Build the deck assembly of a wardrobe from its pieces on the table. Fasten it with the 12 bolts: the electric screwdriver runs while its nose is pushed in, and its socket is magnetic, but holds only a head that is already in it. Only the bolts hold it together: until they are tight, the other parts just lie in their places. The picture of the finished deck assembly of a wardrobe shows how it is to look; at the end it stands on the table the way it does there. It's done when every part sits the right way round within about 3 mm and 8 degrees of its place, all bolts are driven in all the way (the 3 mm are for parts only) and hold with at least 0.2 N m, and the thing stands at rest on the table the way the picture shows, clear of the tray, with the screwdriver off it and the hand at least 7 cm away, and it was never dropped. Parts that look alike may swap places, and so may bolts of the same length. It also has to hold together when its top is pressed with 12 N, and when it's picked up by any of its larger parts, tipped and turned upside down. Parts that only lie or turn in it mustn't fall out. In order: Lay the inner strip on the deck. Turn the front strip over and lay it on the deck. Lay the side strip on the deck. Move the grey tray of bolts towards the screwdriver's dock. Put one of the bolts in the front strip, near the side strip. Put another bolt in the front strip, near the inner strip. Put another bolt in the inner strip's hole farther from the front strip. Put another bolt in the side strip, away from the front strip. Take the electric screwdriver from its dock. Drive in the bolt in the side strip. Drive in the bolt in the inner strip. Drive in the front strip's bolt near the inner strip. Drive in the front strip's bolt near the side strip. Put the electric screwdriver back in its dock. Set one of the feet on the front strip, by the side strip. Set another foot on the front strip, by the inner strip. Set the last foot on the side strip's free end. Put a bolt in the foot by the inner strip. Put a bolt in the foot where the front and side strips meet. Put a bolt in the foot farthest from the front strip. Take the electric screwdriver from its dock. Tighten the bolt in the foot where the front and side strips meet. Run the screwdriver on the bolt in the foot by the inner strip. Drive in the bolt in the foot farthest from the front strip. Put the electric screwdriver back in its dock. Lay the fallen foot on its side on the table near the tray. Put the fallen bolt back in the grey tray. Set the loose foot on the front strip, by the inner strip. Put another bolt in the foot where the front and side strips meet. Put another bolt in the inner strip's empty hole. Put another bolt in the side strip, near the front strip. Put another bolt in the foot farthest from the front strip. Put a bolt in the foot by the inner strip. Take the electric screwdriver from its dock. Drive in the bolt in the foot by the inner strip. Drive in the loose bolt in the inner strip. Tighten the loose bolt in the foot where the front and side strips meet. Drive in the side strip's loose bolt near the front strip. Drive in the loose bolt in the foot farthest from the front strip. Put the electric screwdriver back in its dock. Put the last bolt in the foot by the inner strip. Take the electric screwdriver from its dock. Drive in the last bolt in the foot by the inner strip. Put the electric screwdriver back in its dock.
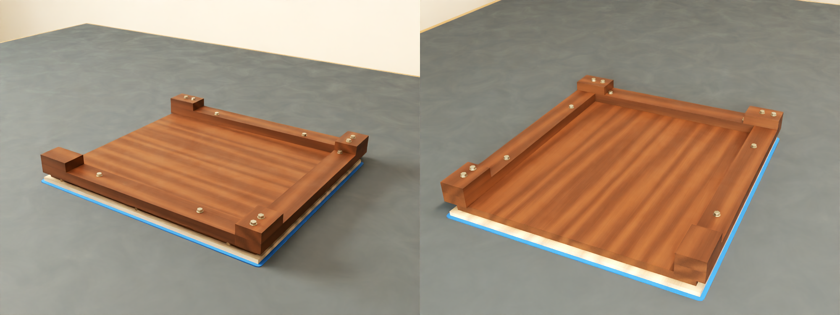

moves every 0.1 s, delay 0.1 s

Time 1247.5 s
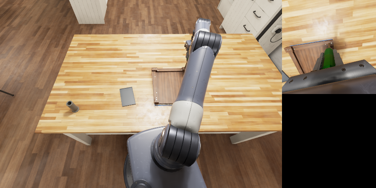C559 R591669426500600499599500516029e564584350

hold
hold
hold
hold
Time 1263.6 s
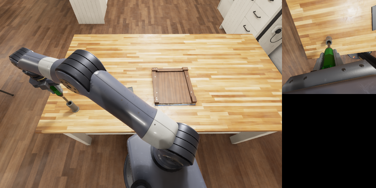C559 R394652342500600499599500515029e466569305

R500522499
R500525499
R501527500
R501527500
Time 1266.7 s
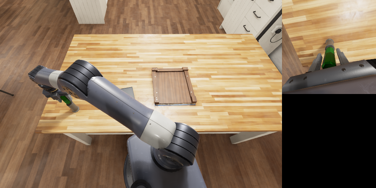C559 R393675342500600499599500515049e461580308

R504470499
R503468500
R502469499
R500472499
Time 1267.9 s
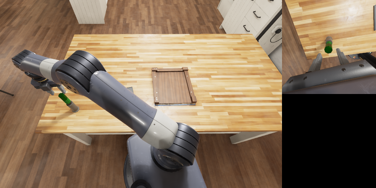C559 R394654342500600499599500515049e466570306

hold
hold
hold
hold
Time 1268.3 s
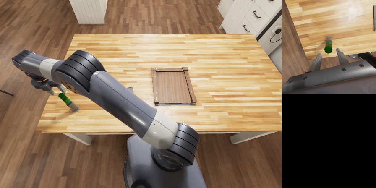C559 R394654342500600499599500515049e466570306

done
